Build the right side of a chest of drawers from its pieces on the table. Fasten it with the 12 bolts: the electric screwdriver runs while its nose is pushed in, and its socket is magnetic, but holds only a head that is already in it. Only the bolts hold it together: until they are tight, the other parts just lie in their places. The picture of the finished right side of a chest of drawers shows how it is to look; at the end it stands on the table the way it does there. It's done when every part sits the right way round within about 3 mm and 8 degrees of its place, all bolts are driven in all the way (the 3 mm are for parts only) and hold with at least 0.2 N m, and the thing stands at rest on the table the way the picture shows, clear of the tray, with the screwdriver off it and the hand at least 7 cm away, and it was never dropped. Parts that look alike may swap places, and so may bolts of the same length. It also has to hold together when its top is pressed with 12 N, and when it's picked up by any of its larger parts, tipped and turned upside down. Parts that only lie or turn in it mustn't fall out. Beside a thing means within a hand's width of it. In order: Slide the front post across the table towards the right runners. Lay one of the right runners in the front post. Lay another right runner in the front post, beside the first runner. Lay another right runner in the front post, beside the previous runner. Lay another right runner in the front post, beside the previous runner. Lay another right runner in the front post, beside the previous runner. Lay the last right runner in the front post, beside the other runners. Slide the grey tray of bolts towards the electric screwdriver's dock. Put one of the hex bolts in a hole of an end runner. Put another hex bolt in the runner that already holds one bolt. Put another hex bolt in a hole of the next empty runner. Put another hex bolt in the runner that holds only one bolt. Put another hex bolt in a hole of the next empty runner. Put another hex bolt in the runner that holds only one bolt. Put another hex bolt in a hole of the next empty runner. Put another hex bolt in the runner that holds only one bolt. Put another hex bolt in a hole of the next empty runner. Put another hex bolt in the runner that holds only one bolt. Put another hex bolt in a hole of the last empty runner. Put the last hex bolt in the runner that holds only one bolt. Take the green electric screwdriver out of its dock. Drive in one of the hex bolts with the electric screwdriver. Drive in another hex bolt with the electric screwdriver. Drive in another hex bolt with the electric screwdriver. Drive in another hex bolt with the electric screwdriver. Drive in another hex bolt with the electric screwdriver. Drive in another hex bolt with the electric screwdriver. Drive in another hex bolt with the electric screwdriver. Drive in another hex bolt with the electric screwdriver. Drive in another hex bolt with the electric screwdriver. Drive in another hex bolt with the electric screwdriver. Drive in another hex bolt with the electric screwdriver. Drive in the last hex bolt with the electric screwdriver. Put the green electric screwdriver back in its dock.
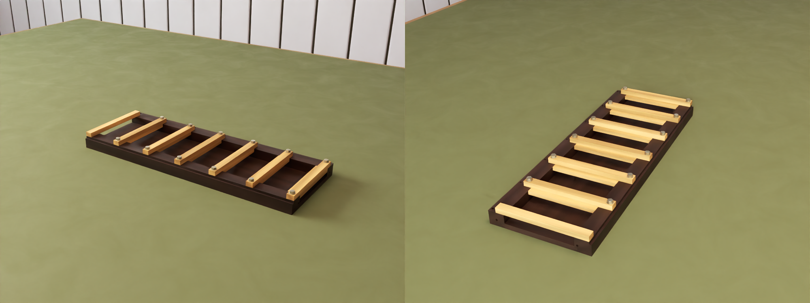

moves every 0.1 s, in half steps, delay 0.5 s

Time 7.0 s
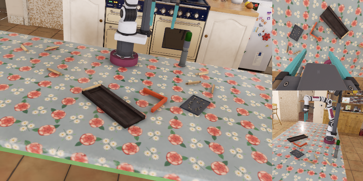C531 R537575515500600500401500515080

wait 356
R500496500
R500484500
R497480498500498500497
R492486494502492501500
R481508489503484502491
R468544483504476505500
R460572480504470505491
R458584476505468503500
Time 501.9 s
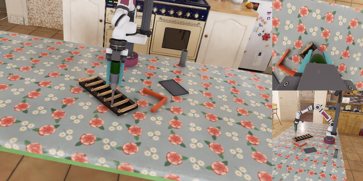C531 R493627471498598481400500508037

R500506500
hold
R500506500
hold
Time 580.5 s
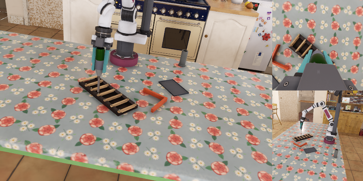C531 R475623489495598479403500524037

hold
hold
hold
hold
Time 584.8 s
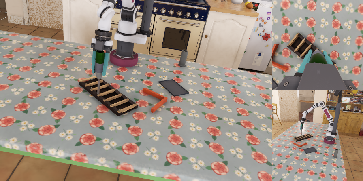C531 R475627490495598479403501524037

hold
hold
hold
hold
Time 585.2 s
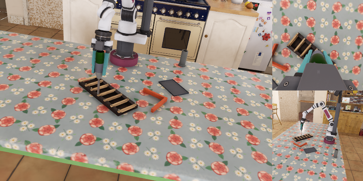C531 R475627491495598479403500524037

hold
hold
hold
R500506500
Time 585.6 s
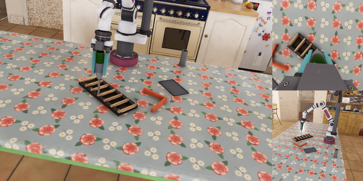C531 R475627491496598479403501524037

R500508500
R500508500
hold
hold
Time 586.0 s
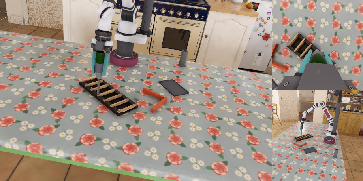C531 R475627491495598479403500524037

hold
hold
R500508500
hold
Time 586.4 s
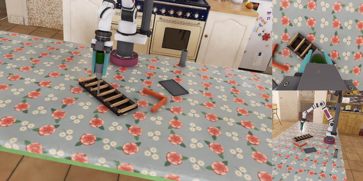C531 R475627491495598479403500524037

hold
hold
hold
hold
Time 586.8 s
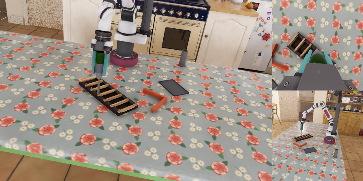C531 R475627491495598479403500524037

hold
hold
R500508500
hold
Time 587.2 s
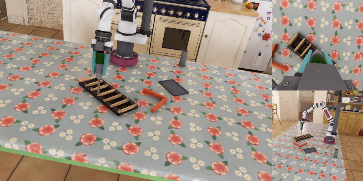C531 R475628491495598479403500524037

hold
hold
hold
hold
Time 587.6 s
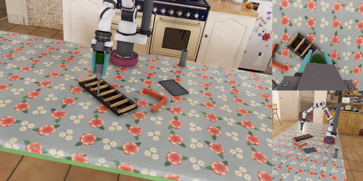C531 R475628491495598479403500524037

hold
R500508500
hold
hold
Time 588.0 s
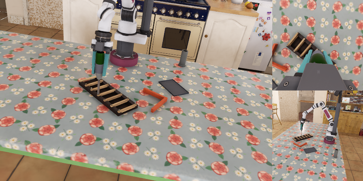C531 R475628491495598479403500524037

hold
hold
hold
R500508500
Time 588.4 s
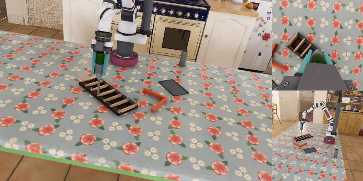C531 R475628491495598479403500524037

hold
hold
hold
hold
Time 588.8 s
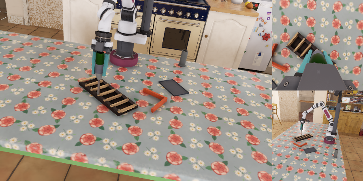C531 R475628491495598479403500524037

hold
hold
hold
hold
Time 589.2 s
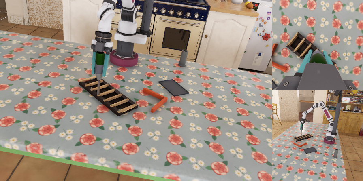C531 R475628491495598479403500524037

hold
hold
hold
hold
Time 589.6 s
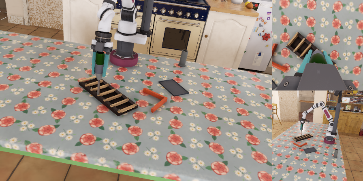C531 R475628491495598479403500524037

hold
hold
hold
hold
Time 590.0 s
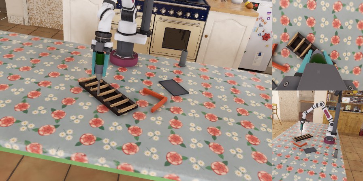C531 R475628491495598479403500524037

hold
hold
hold
hold
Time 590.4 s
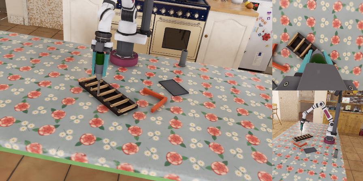C531 R475628491495598479403500524037

hold
hold
hold
hold
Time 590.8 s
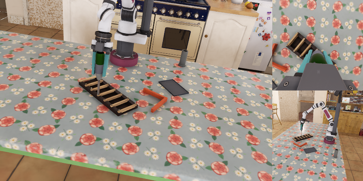C531 R475628491495598479403500524037

hold
hold
hold
hold
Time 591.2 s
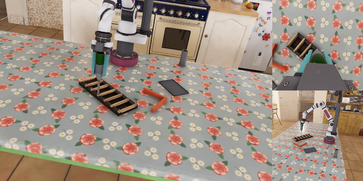C531 R475628491495598479403500524037

hold
hold
hold
hold
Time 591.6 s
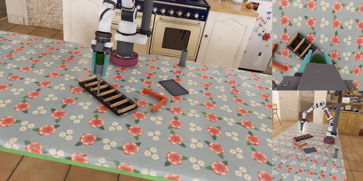C531 R475628491495598479403500524037

hold
hold
hold
hold
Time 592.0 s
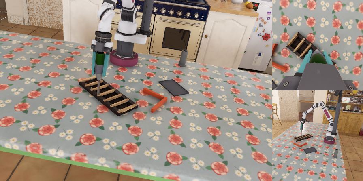C531 R475628491495598479403500524037

R500502500
R499498502
R496496507495500497500
R490496510490500493500
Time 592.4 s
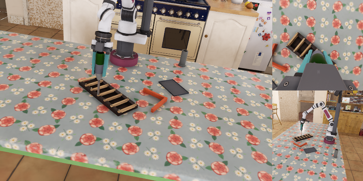C531 R475628491495598479403500524037

R488496514490500493500
R488498514490500490500
R487498515488500489500
R487500515488500489500
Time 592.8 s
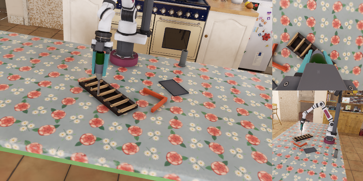C531 R475628491496598478403501524037

R487500515488500489500
R487500515489500488500
R487502515489500488500
R489502517488500489500
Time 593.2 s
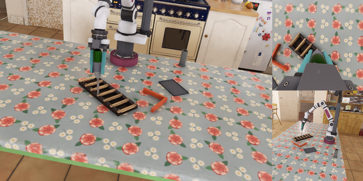C531 R473627493504595468403512523037

R489502517488500489500
R490504515489500488500
R490500510488500489500
R493496507490500490500
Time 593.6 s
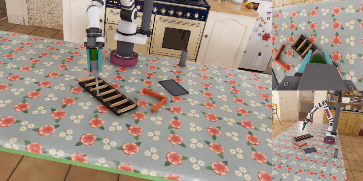C531 R470628496513590458405523521037

R495484504495500494500
R498468503
R497464501504500501500
R494468498511500502500
